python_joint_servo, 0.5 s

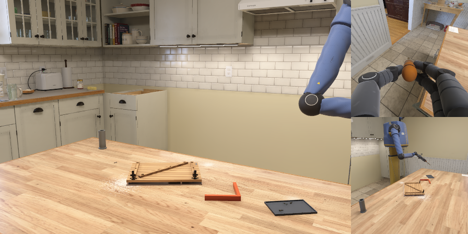R joints 29 18 -96 112 56 -60 106, 552 216 159, 72 39 -57, 48 -88 1, 18, tips 0 -25 175, 15 18 177, -15 12 176. Torso joints 935. Base. Camera 1951 -83 523, -82 -54 -19, -55 83 0
arm.servo_j([0.506, 0.310, -1.674, 1.958, 0.972, -1.043, 1.850])
arm.gripper.move(0.018)
arm.move_thumb(0.000, -0.025, 0.175)
arm.move_index(0.015, 0.018, 0.177)
arm.move_middle(-0.015, 0.012, 0.176)
torso.move(0.935)
base.move(0.000, 0.000, 0.000)

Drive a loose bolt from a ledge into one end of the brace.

arm.servo_j([0.483, 0.376, -1.672, 2.043, 1.199, -1.087, 1.711])
arm.gripper.move(0.003)
arm.move_thumb(0.000, -0.005, 0.167)
arm.move_index(0.015, -0.005, 0.167)
arm.move_middle(-0.015, 0.007, 0.175)
